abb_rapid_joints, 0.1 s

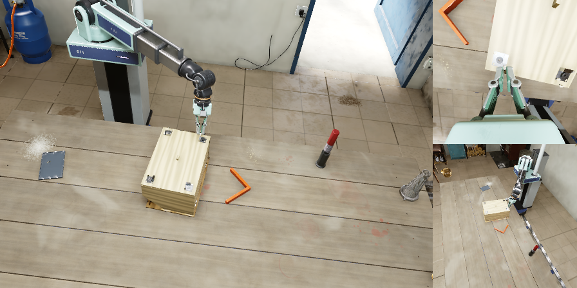R joints -56 88 101 101 -14 -76 47, 495 554 185, 32 3 -95, 18 -98 3, 6. Torso joints 695. Base. Camera 1567 637 1339, -66 -1 -75, -10 99 8
MoveAbsJ [-55.8,87.9,100.6,100.6,-14.5,-76.1,46.9], vmax, fine, tool0;
g_MoveTo 5.8;
Set_torso [695.0];
Set_base [0.0,0.0,0.0];

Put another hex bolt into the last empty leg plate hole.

MoveAbsJ [-55.8,87.6,100.8,100.8,-14.4,-76.0,47.0], vmax, fine, tool0;
g_MoveTo 0.5;
